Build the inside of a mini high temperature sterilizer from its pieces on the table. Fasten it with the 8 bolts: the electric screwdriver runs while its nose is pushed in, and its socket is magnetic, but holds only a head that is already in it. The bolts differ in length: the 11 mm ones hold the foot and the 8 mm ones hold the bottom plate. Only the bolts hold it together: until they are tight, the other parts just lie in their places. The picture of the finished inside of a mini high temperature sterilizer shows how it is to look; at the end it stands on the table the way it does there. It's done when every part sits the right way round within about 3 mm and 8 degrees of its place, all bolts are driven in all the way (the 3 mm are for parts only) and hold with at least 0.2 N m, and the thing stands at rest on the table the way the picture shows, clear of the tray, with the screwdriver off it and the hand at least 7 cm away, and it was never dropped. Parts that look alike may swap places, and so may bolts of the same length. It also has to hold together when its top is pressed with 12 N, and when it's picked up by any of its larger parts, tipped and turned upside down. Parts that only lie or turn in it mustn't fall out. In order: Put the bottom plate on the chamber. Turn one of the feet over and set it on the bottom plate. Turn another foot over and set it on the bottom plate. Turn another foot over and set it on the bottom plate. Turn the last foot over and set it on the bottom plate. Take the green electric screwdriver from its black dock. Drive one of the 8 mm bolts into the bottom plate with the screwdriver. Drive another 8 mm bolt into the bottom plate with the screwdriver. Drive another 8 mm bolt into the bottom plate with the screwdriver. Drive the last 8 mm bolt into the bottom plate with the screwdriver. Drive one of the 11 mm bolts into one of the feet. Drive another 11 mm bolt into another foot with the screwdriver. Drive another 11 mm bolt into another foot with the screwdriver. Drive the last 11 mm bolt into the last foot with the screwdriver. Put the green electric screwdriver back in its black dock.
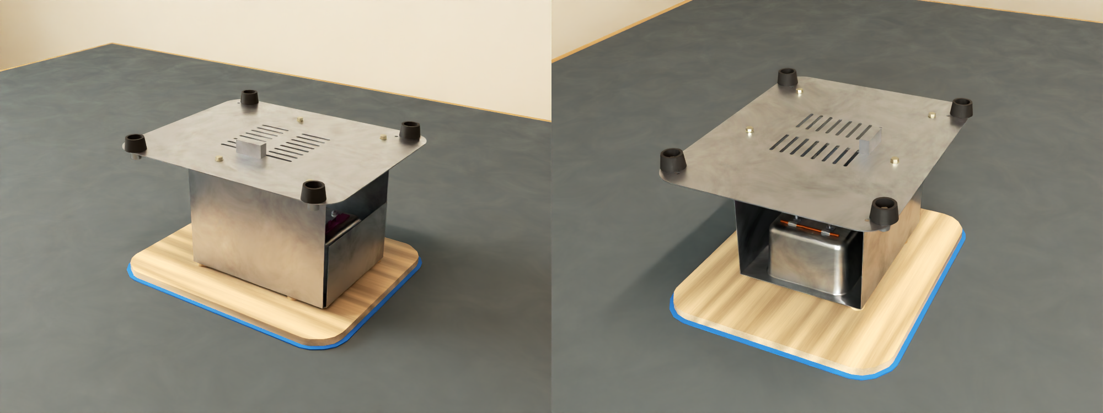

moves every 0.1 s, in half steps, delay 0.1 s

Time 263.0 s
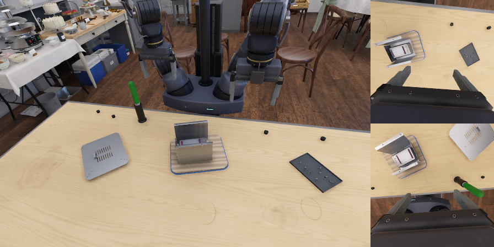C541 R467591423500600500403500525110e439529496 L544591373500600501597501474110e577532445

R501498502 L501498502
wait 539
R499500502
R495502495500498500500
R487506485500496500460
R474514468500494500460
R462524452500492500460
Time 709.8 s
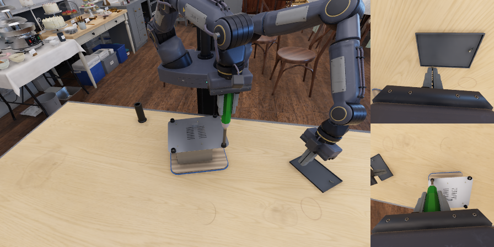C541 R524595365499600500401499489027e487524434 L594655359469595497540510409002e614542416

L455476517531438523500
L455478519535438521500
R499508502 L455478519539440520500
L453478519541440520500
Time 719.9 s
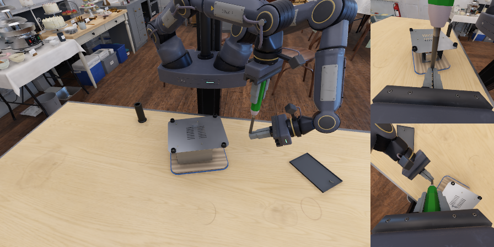C541 R550592375500600500421500439027e501528437 L549633376413544523525500597002e602542407

R498498509
R496498507
R493498504500504500500 L499496502
R494498502500528500500
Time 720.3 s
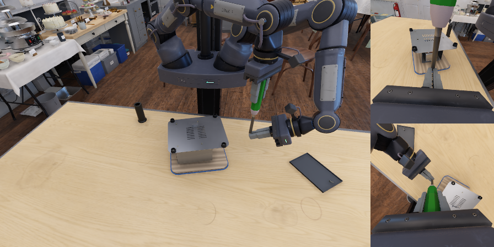C541 R550592376500600500420500439027e500527438 L549633376413544523526500597002e602542407

R496500501500556500500
R499500502500572500500
R499500502500574500500
R497498503500576500500
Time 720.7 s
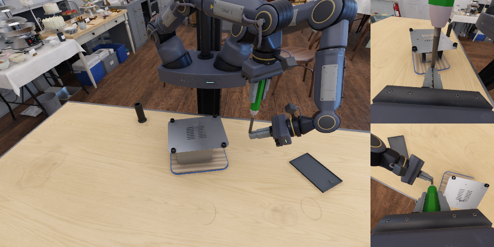C541 R549592376500600500403500474027e502527438 L549633376413544523526500597002e602542407

R497500503498576501500
R497500503498574501500
R497500503500568500500
R499500502500522500500
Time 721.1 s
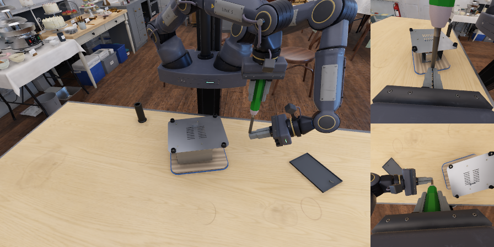C541 R549592376499600500404499528027e503527439 L549632376413544523525500597002e602542407

R499498502500466500500
R499496502500432500500
R499498502499428498500
R497498503499450498500
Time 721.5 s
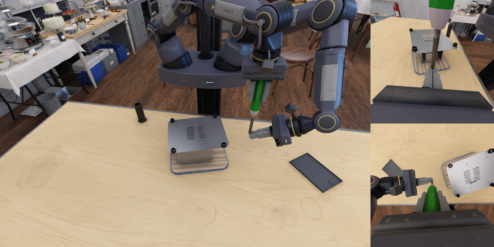C541 R549592376499600500400499504027e502527438 L549632376413544523525500597000e602542407

R499498504498480501500
hold
hold
hold
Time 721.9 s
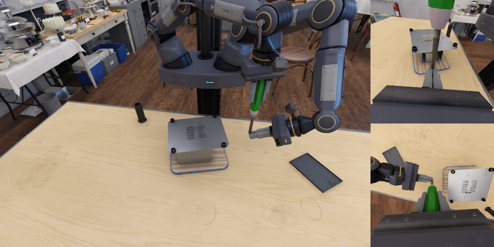C541 R549592376499600500401499489027e502527438 L549632376413544523525500597002e602542407

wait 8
L499498502500500500514
L499498502500500500506
hold
R497492503
